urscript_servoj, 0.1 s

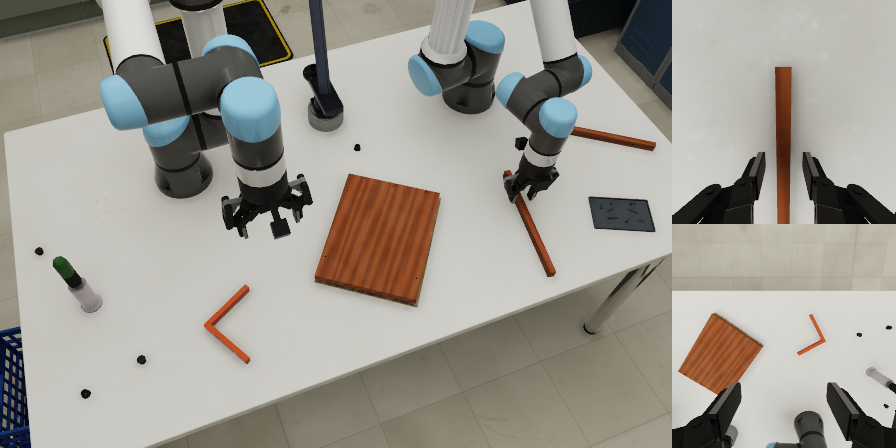R joints -1 -1 84 83 90 -1, 546 -295 395, 0 0 -100, 0 -100 0, 85. L joints -11 3 137 141 90 -21, 452 360 44, 0 0 -100, 17 99 0, 41. Camera 1102 -386 1228, -52 19 -83, 35 94 0
servoj([-0.0199, -0.0146, 1.4664, 1.4534, 1.5694, -0.0200]) # right
rq_move(1) # right
servoj([-0.1917, 0.0583, 2.3983, 2.4554, 1.5718, -0.3635]) # left
rq_move(134) # left

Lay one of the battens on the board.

servoj([-0.1917, 0.0851, 2.4104, 2.4968, 1.5718, -0.3641]) # left
